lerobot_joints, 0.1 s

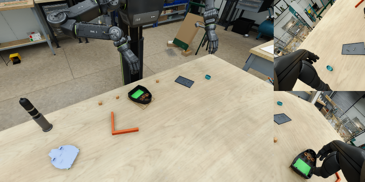R joints 18 80 -37 140 45 -57 44, 390 -242 181, 0 1 -100, 94 33 0, 26, tips 12 20 104, 18 58 105, 3 59 105, -10 59 102, -23 60 92. L joints 95 85 -114 128 55 -42 38, 432 291 184, 0 0 -100, -94 34 0, 81, tips 13 10 103, 18 -89 104, 3 -90 105, -11 -90 102, -24 -88 86. Torso joints 752. Base. Camera 942 -526 617, -63 34 -70, 49 87 -1
{"right_j1.pos": 18.2, "right_j2.pos": 79.8, "right_j3.pos": -37.4, "right_j4.pos": 139.5, "right_j5.pos": 44.5, "right_j6.pos": -56.6, "right_j7.pos": 44.4, "right_grip.pos": 32, "right_thumb_x.pos": 12.4, "right_thumb_y.pos": 20.4, "right_thumb_z.pos": 104.5, "right_index_x.pos": 17.7, "right_index_y.pos": 58.5, "right_index_z.pos": 105.4, "right_middle_x.pos": 3.3, "right_middle_y.pos": 58.7, "right_middle_z.pos": 105.4, "right_ring_x.pos": -10.4, "right_ring_y.pos": 58.9, "right_ring_z.pos": 102.1, "right_little_x.pos": -23.4, "right_little_y.pos": 60.3, "right_little_z.pos": 91.9, "left_j1.pos": 94.9, "left_j2.pos": 84.6, "left_j3.pos": -114.4, "left_j4.pos": 128.0, "left_j5.pos": 55.5, "left_j6.pos": -42.1, "left_j7.pos": 37.5, "left_grip.pos": 100, "left_thumb_x.pos": 12.6, "left_thumb_y.pos": 10.3, "left_thumb_z.pos": 103.3, "left_index_x.pos": 17.7, "left_index_y.pos": -89.1, "left_index_z.pos": 104.2, "left_middle_x.pos": 3.4, "left_middle_y.pos": -89.6, "left_middle_z.pos": 105.2, "left_ring_x.pos": -10.5, "left_ring_y.pos": -90.1, "left_ring_z.pos": 102.1, "left_little_x.pos": -23.7, "left_little_y.pos": -87.9, "left_little_z.pos": 85.7, "t1.pos": 752.3, "forward.pos": 0.0, "left.pos": 0.0, "turn_left.pos": 0.0}

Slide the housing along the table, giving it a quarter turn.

{"right_j1.pos": 11.0, "right_j2.pos": 75.5, "right_j3.pos": -38.1, "right_j4.pos": 135.6, "right_j5.pos": 35.8, "right_j6.pos": -53.5, "right_j7.pos": 44.4, "right_grip.pos": 31, "right_thumb_x.pos": 12.5, "right_thumb_y.pos": 20.2, "right_thumb_z.pos": 104.5, "right_index_x.pos": 17.7, "right_index_y.pos": 58.5, "right_index_z.pos": 105.4, "right_middle_x.pos": 3.3, "right_middle_y.pos": 57.9, "right_middle_z.pos": 105.5, "right_ring_x.pos": -10.3, "right_ring_y.pos": 58.0, "right_ring_z.pos": 102.2, "right_little_x.pos": -23.4, "right_little_y.pos": 60.5, "right_little_z.pos": 91.9, "left_j1.pos": 94.8, "left_j2.pos": 84.6, "left_j3.pos": -114.5, "left_j4.pos": 128.0, "left_j5.pos": 55.3, "left_j6.pos": -42.0, "left_j7.pos": 37.7, "left_grip.pos": 100, "left_thumb_x.pos": 12.6, "left_thumb_y.pos": 10.3, "left_thumb_z.pos": 103.3, "left_index_x.pos": 17.7, "left_index_y.pos": -89.1, "left_index_z.pos": 104.2, "left_middle_x.pos": 3.4, "left_middle_y.pos": -89.5, "left_middle_z.pos": 105.2, "left_ring_x.pos": -10.5, "left_ring_y.pos": -90.1, "left_ring_z.pos": 102.1, "left_little_x.pos": -23.7, "left_little_y.pos": -87.9, "left_little_z.pos": 85.7, "t1.pos": 753.2, "forward.pos": 0.0, "left.pos": 0.1, "turn_left.pos": 0.0}
